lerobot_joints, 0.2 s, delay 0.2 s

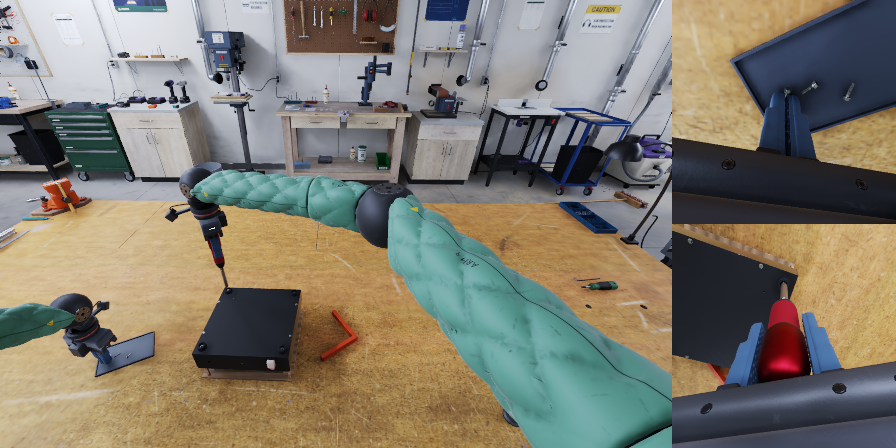R joints 86 -12 -94 55 -91 85 -53, 826 362 1049, 0 0 -100, 87 50 0, 35. L joints 60 75 -92 88 -98 58 6, 652 688 776, 0 0 -100, -16 -99 0, 2. Torso joints 797. Camera 155 11 1576, 84 0 -54, 1 -100 1
{"right_j1.pos": 86.3, "right_j2.pos": -12.3, "right_j3.pos": -94.1, "right_j4.pos": 55.0, "right_j5.pos": -91.3, "right_j6.pos": 84.9, "right_j7.pos": -52.6, "right_grip.pos": 31, "left_j1.pos": 60.3, "left_j2.pos": 74.9, "left_j3.pos": -92.3, "left_j4.pos": 87.6, "left_j5.pos": -97.7, "left_j6.pos": 58.4, "left_j7.pos": 5.8, "left_grip.pos": 1, "t1.pos": 796.6}

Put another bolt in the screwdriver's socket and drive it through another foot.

{"right_j1.pos": 88.0, "right_j2.pos": -10.5, "right_j3.pos": -93.1, "right_j4.pos": 58.6, "right_j5.pos": -90.4, "right_j6.pos": 86.3, "right_j7.pos": -50.9, "right_grip.pos": 22, "left_j1.pos": 61.6, "left_j2.pos": 77.4, "left_j3.pos": -89.3, "left_j4.pos": 90.1, "left_j5.pos": -89.9, "left_j6.pos": 61.0, "left_j7.pos": -4.9, "left_grip.pos": 0, "t1.pos": 796.7}
